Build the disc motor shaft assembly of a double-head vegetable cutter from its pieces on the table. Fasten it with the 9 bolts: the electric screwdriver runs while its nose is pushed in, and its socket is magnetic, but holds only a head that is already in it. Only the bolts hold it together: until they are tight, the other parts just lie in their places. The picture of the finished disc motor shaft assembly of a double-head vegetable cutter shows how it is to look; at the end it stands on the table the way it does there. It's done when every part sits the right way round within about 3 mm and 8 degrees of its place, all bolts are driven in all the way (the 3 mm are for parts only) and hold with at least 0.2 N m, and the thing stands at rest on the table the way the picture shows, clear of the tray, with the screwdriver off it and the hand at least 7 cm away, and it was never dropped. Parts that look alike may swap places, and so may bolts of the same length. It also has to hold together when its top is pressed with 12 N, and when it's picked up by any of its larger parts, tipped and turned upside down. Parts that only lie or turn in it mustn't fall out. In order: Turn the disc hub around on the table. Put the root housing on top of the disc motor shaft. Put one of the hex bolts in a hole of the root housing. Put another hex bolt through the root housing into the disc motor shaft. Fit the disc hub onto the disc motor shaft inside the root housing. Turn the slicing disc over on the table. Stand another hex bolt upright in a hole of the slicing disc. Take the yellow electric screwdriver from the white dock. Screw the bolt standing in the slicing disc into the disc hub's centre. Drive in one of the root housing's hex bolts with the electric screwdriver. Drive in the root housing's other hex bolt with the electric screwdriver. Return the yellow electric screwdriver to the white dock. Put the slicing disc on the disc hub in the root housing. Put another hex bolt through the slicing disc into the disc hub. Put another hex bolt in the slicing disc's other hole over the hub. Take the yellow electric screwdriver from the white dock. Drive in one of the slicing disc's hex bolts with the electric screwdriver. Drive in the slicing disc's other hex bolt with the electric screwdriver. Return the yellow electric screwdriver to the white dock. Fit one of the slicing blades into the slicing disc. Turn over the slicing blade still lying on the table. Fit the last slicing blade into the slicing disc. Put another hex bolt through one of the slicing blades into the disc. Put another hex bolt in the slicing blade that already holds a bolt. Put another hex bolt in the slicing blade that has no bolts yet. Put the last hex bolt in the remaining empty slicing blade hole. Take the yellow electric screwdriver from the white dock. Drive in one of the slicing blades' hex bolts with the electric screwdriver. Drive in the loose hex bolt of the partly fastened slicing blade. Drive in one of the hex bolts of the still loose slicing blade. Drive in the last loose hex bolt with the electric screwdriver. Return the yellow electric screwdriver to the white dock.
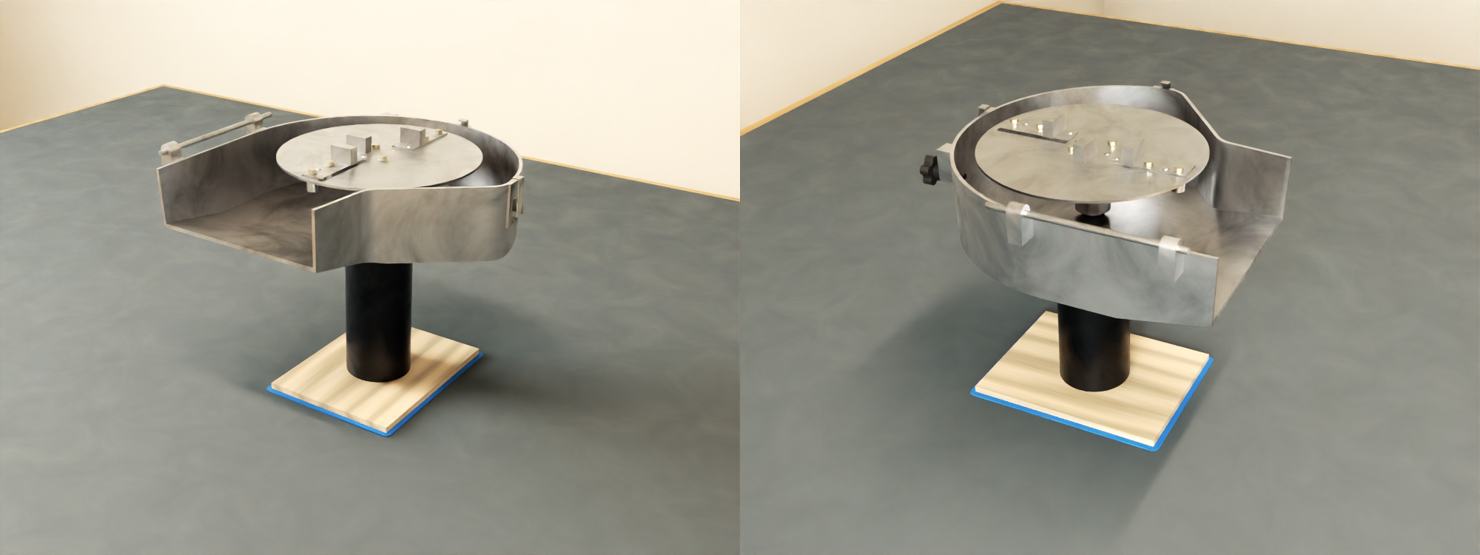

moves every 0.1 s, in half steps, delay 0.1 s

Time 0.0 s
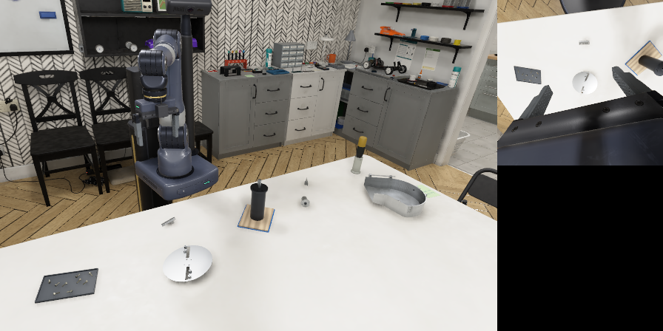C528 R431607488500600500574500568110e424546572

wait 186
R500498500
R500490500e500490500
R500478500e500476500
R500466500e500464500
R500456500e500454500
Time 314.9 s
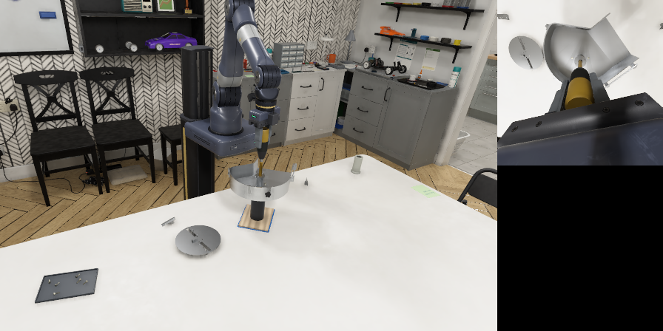C528 R514617512500600501564499577036e488513578

hold
R498500502
R498500500
hold
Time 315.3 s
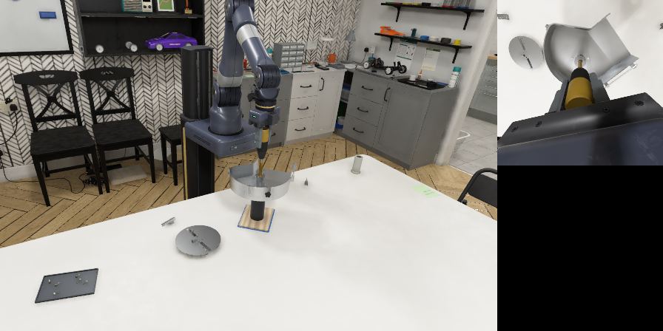C528 R514617512500600500564500577036e488513578

R498502500
R500504500
hold
R500504500
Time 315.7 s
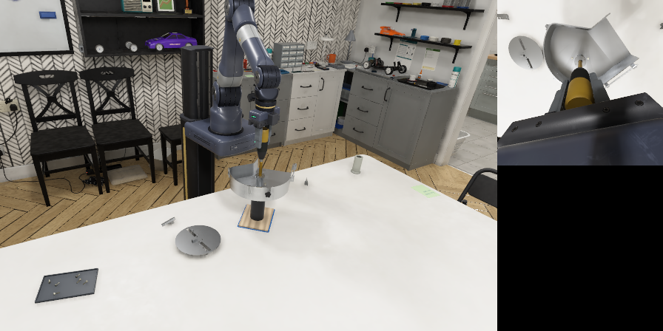C528 R514617512500600500564500577036e488513578

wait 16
R498502500
R498496502
R498492502
R500496502
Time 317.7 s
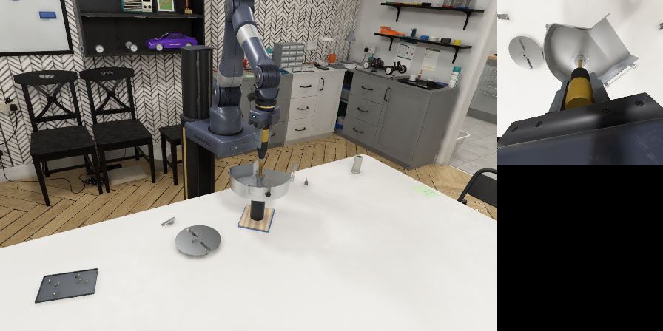C528 R514617512500600501564499577036e488513578

hold
R498498500
hold
R498498500
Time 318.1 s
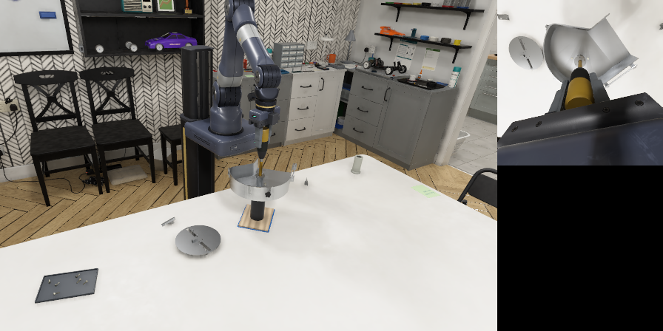C528 R514617512500600501564499577036e488513578

R498500500
hold
R500498500
R500498500
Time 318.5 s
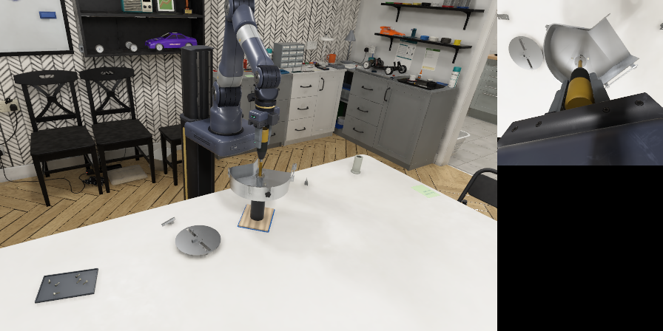C528 R514617512500600501564499577036e488513578

hold
hold
R500500502
R498500502
hold
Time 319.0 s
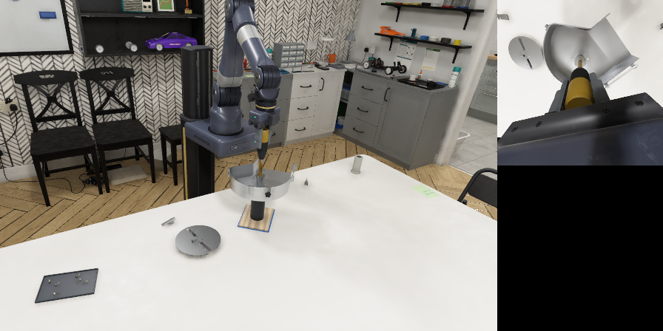C528 R514617512500600501564499577036e488513578

R498500500
hold
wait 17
R500498502
R500500502
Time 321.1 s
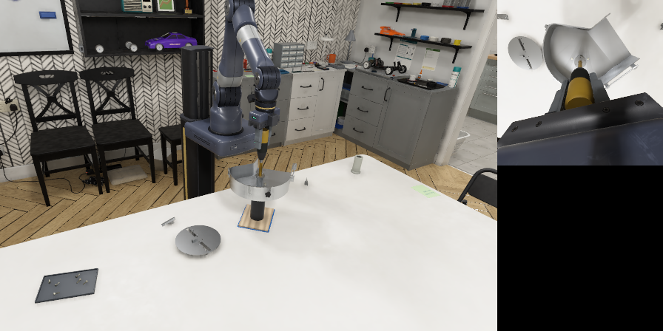C528 R514618512500600501564499577036e488513578

R500502502
R498502502
R498502502
R498502500
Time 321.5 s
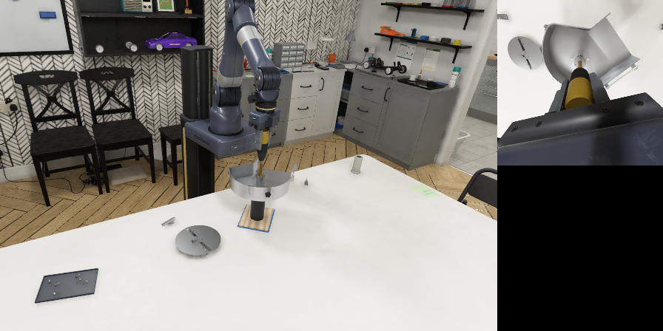C528 R514619512500600500564500577036e489513577

R500502500
R500504500
R500506500
R500506500
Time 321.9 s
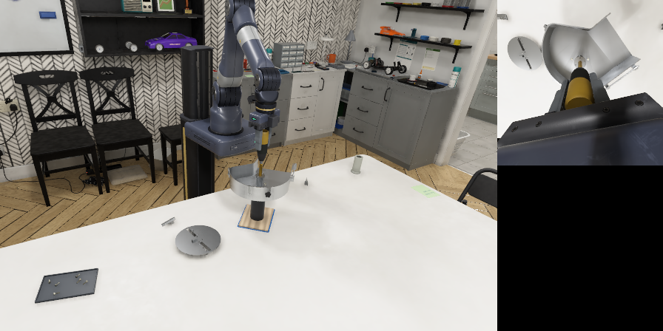C528 R514619512500600501564500577036e489514577

hold
R498506500
hold
hold
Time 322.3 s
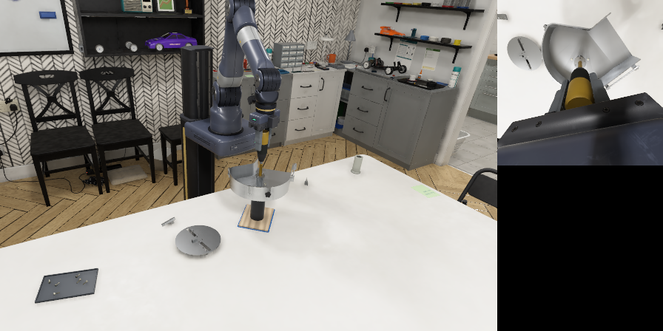C528 R514619512500600501564499577036e489514577

hold
R500506500
hold
hold
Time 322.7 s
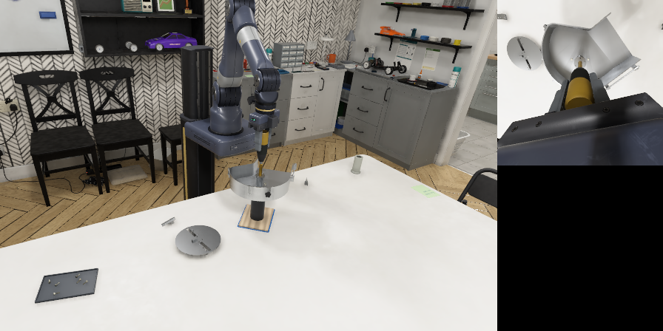C528 R514620512500600501564499577036e489514577

hold
hold
hold
hold
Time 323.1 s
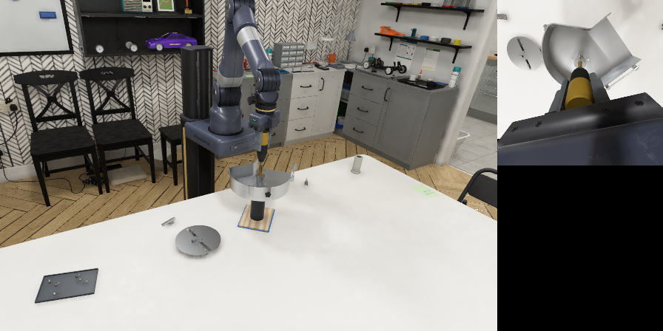C528 R514620512500600501564499577036e489514576

R498506502
hold
hold
hold
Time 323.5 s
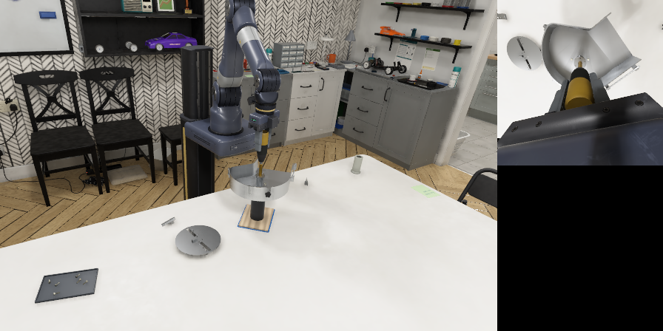C528 R514620512500600500564500577036e489514577

R500506502
hold
hold
hold
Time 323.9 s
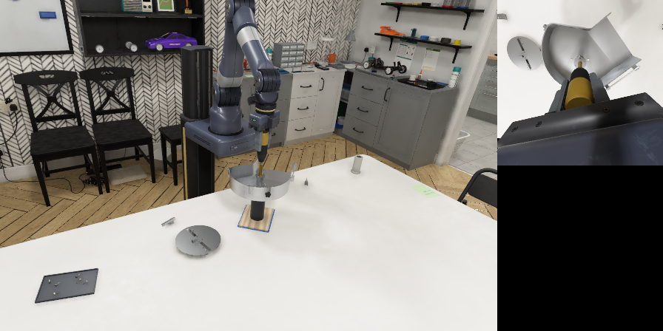C528 R514620512500600500564500577036e489514577

hold
hold
R498506500
hold
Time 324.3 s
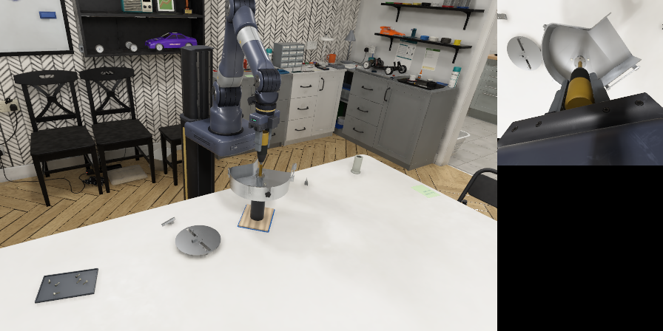C528 R514620512500600500564500577036e489514577

hold
hold
hold
hold
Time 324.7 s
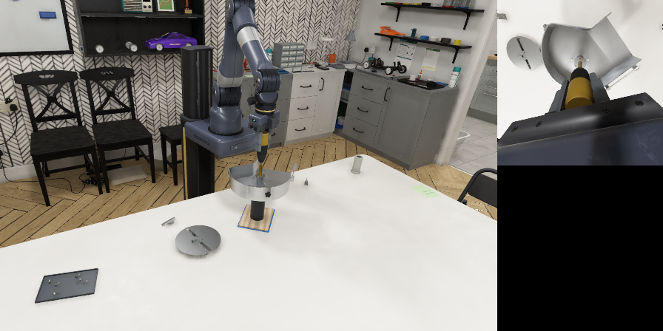C528 R514620512500600500564499577036e489514576

hold
hold
R500506502
hold
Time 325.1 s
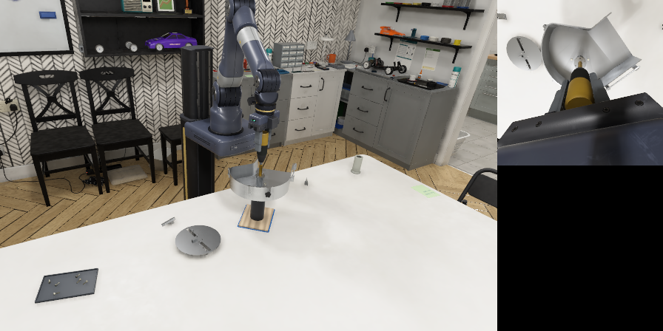C528 R514620512500600500564499577036e489514576

hold
hold
hold
R498506500
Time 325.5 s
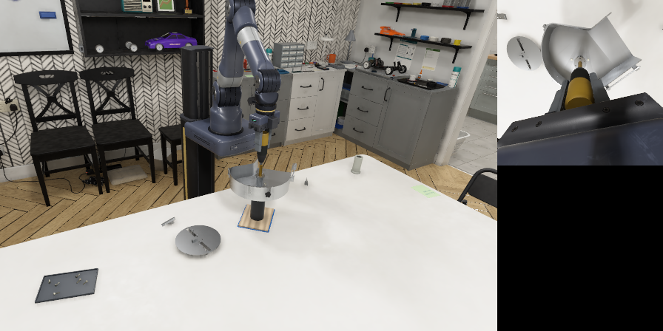C528 R514620512500600500564500577036e489514576

hold
hold
hold
hold
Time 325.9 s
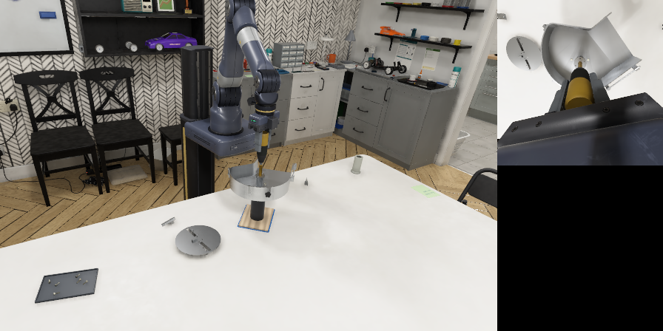C528 R514621512500600501564499577036e489514576

hold
hold
hold
hold
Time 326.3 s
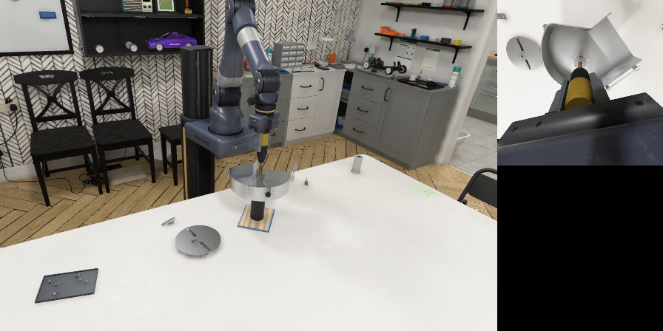C528 R514621512500600501564499577036e489514576

hold
hold
hold
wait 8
R498500502
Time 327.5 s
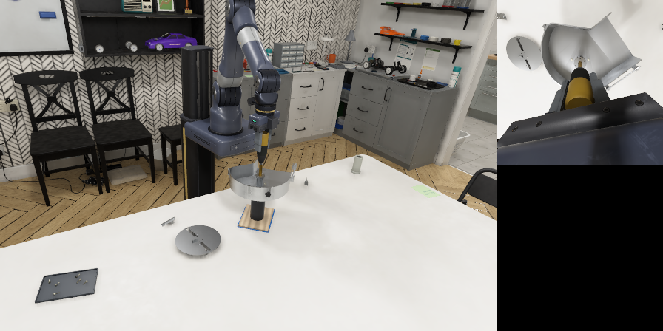C528 R514621512500600501564499577036e489514576

R500484500
R498466500
R496448499
R489448496
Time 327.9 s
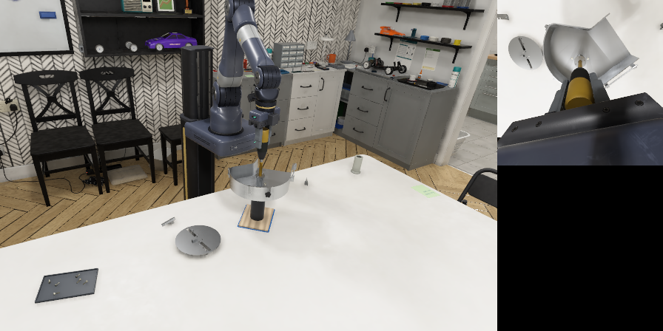C528 R514616512500600501564499577036e488513578

R479464488
R474484483
R476508485
R486528491
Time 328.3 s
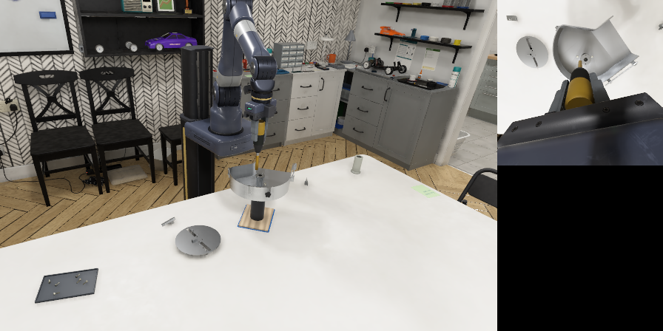C528 R510610509500600501564499577036e486512580

R493550497
R498560500
R498552500
R500536500
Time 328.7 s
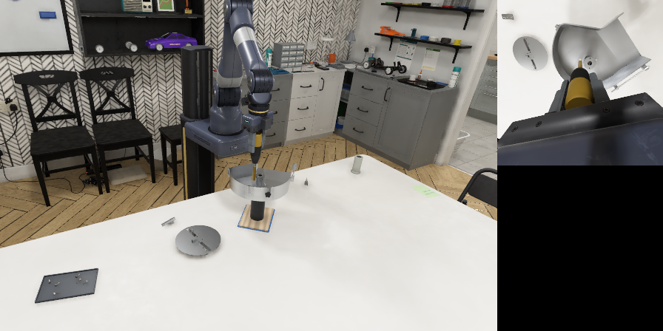C528 R508621508500600501564499577036e487514575

R500516502
R498502502
hold
hold
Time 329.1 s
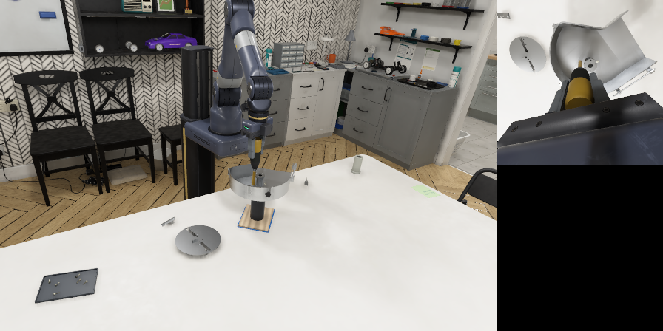C528 R508625508500600501564499577036e488516572

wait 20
R500500500
R500504500
R498504500
R498504502
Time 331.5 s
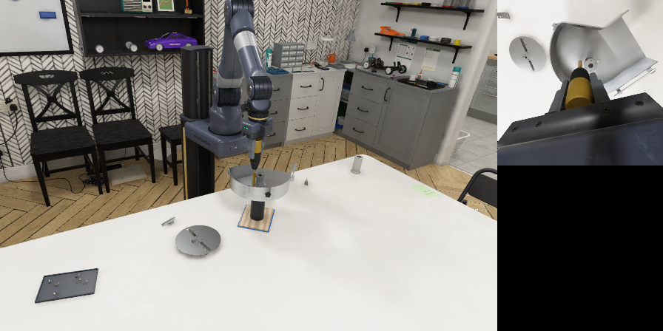C528 R509626508500600501564499577036e488516572

R498502502
R498502502
R498504502
R500504502
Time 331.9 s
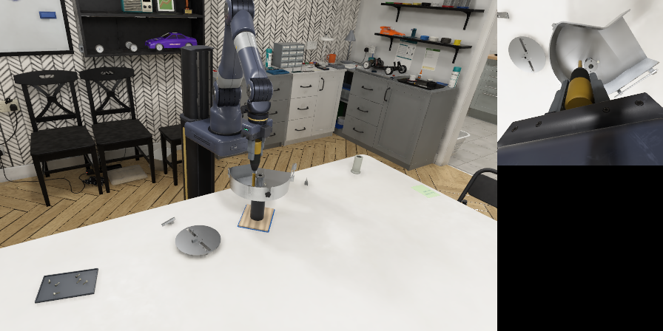C528 R508627508500600501564499577036e488516571

R500506500
R498510500
R498510500
R498510502
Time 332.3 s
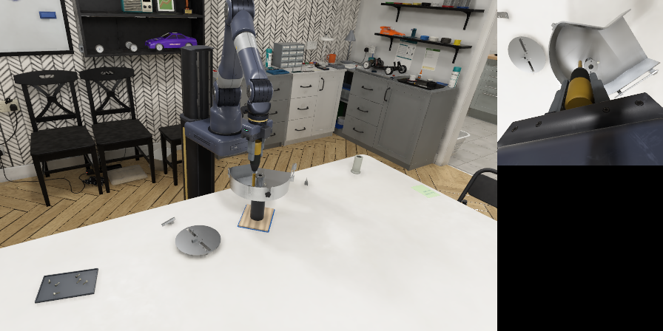C528 R508628508500600501564499577036e488516571

hold
R498508500
hold
hold
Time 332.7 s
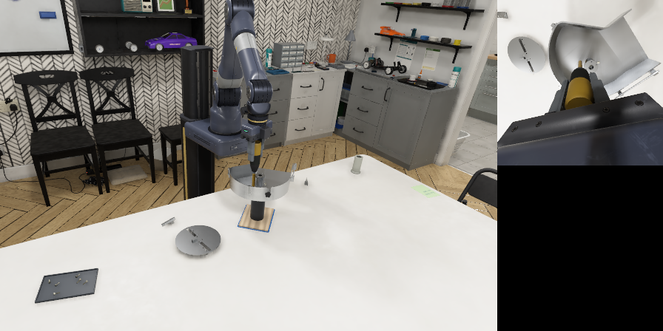C528 R508628508500600501564499577036e489516570

hold
hold
hold
hold
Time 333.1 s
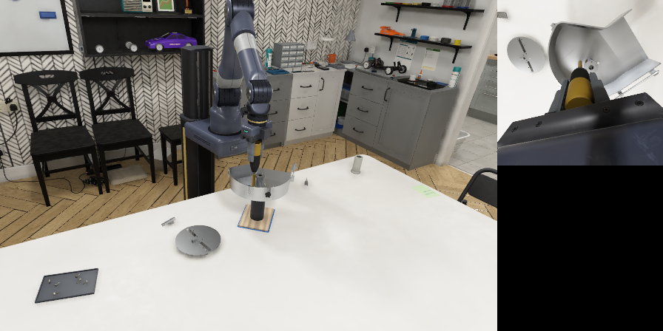C528 R508628508500600501564499577036e489516570

hold
hold
R500506500
hold
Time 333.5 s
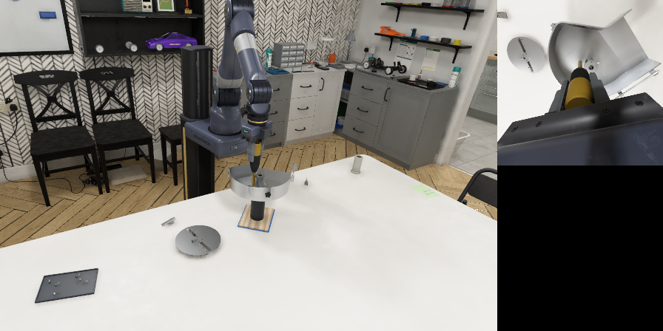C528 R508628508500600501564499577036e489516570

hold
hold
hold
hold
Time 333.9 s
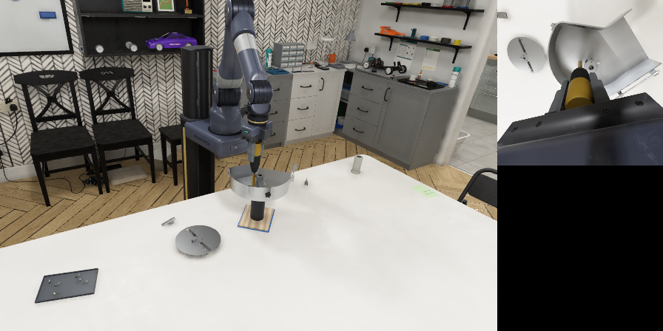C528 R508629508500600501564499577036e489517570

R498506502
hold
hold
hold
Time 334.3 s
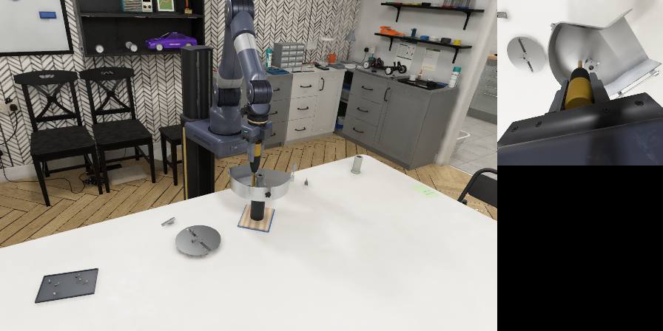C528 R508629508500600500564499577036e489516570

R500506500
hold
hold
hold
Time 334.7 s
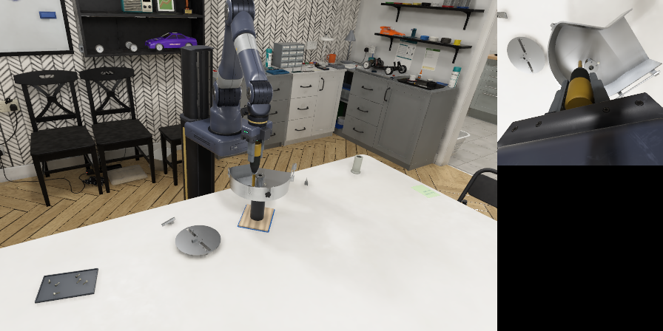C528 R508629508500600501564499577036e489517570

hold
R498506500
hold
hold
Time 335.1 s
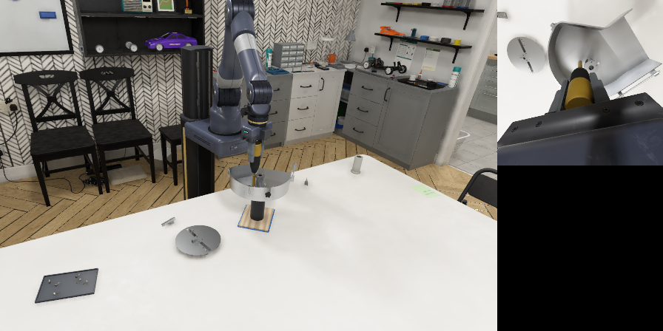C528 R508629508500600501564499577036e489517570

hold
hold
hold
hold
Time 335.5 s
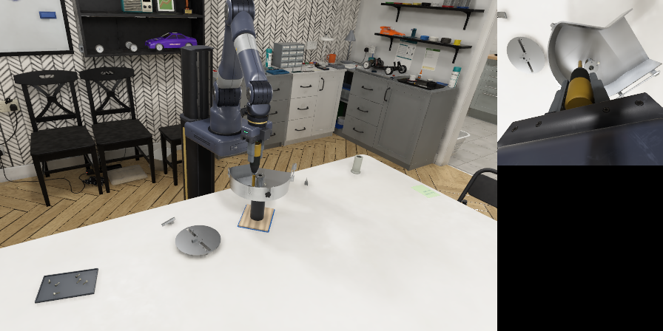C528 R508629508500600501564499577036e489517570

hold
hold
R498506502
hold
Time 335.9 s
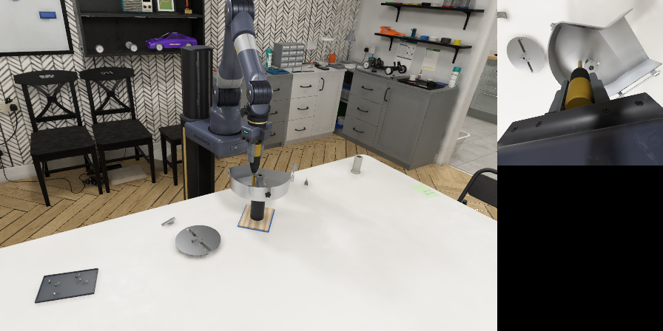C528 R508629508500600501564499577036e489517570

hold
R500506500
hold
hold
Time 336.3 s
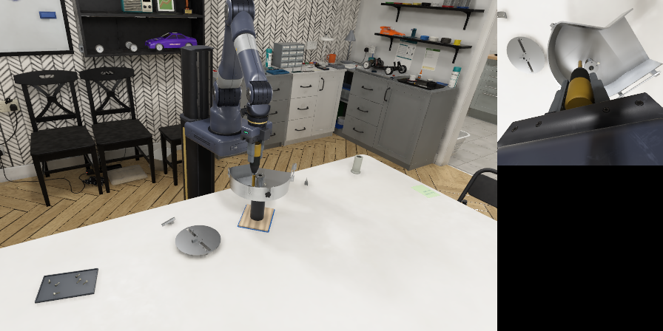C528 R508629508500600501564499577036e489517570

hold
hold
hold
hold
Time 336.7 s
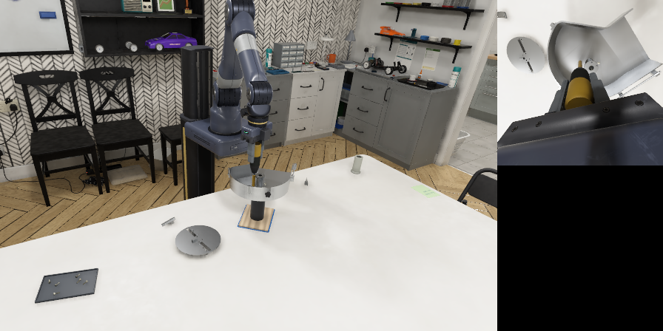C528 R508629508500600501564499577036e489517570

hold
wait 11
R498494502
R498476500
R498454500
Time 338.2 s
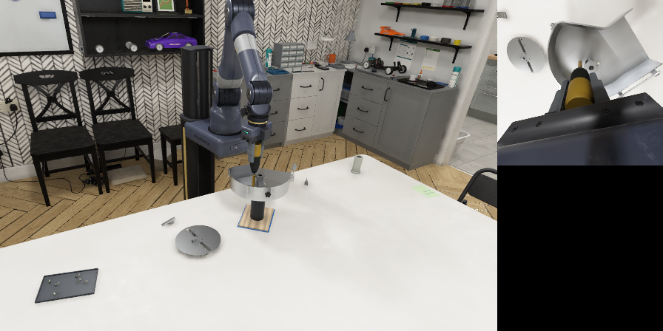C528 R508629508500600501564499577036e489516570

R500430500
R501426504
R503434505
R514448509
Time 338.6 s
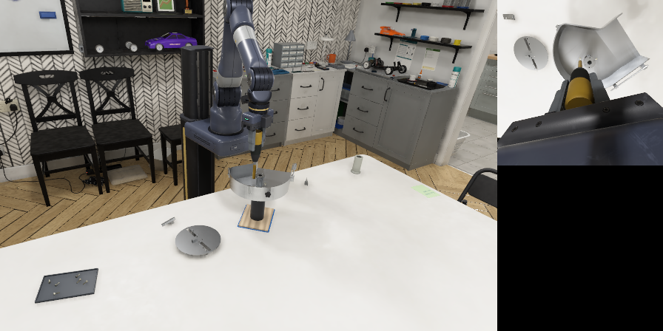C528 R508616509500600501564499577036e487513577

R529464518
R541480526
R545496529
R536514525
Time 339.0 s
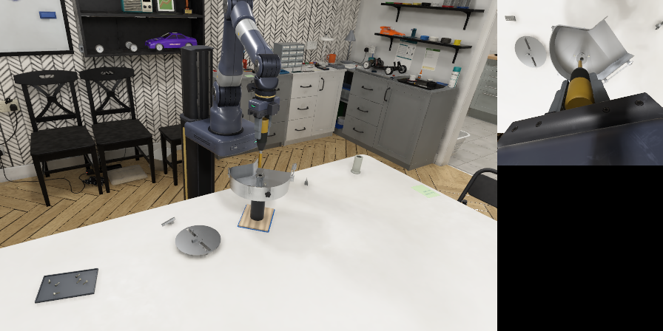C528 R514608512500600500564500577036e487512582

R520530514
R508546506
R500560502
R498558500
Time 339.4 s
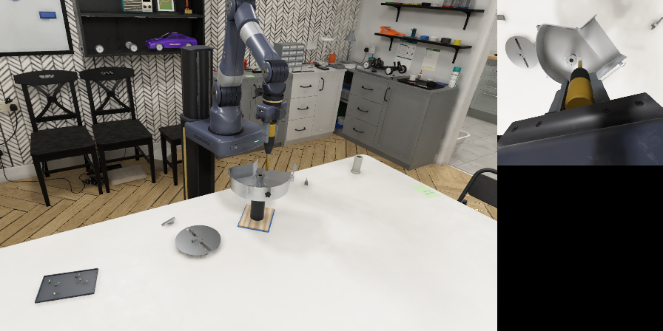C528 R520615516500600501564500577036e489513581

R498546500
R498526500
hold
hold
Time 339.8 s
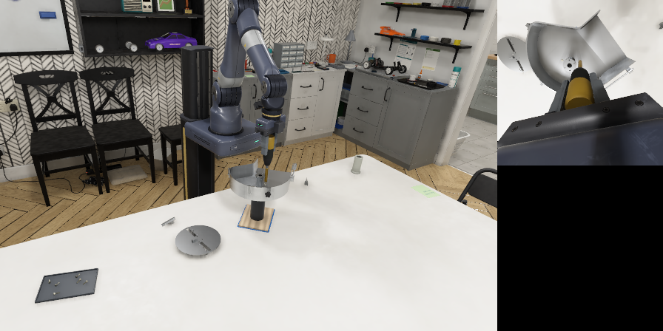C528 R520626515500600501564499577036e492515575

hold
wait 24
R498498502
R498500502
R498502500
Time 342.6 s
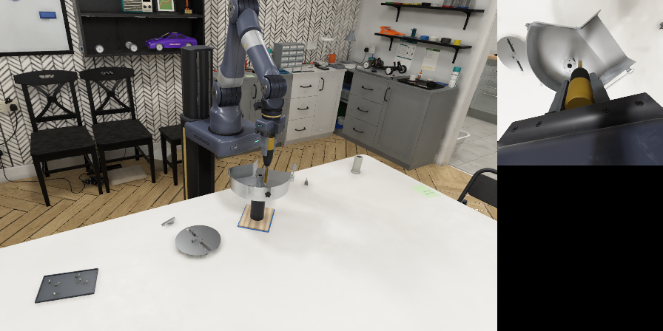C528 R520626516500600501564499577036e492515575

R498504500
hold
R498502500
R498502500
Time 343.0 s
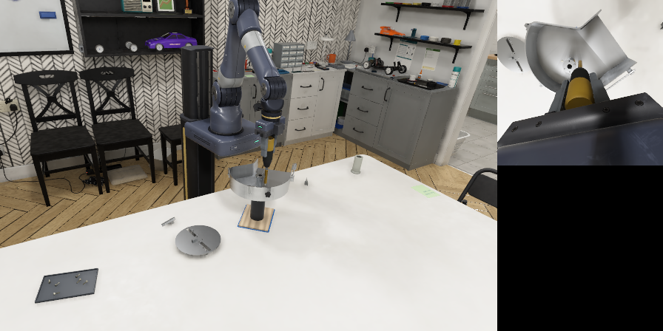C528 R520627516500600501564499577036e492515575

R498504500
R498506500
R498508500
R498508500
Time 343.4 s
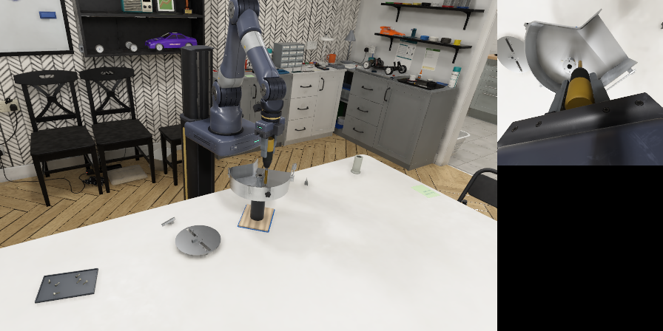C528 R520627516501600500564499577036e492515574

R498508500
R500508500
hold
hold
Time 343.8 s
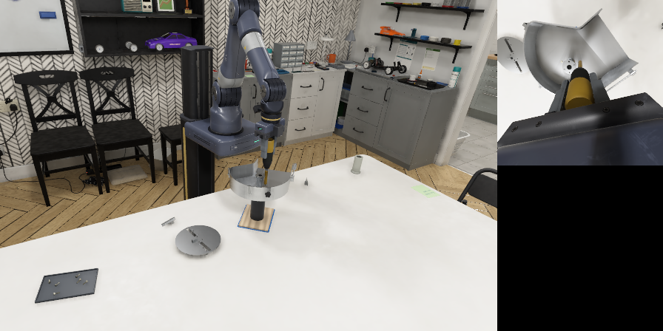C528 R520628516500600501564499577036e492515574

hold
hold
hold
hold
